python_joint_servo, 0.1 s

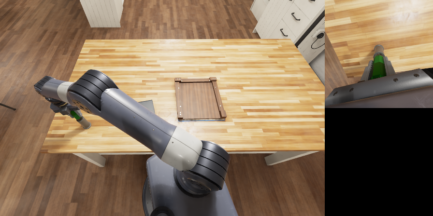R joints -50 73 38 0 70 54, 466 495 892, -2 0 -100, -7 -100 0, 30. Torso joints 571. Base. Camera 7 140 1580, 50 -11 -86, -22 -98 0
arm.servo_j([-0.880, 1.268, 0.664, 0.007, 1.217, 0.940])
arm.gripper.move(0.030)
torso.move(0.571)
base.move(0.000, 0.000, 0.000)

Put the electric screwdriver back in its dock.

arm.servo_j([-0.882, 1.264, 0.675, 0.003, 1.199, 0.943])
arm.gripper.move(0.050)
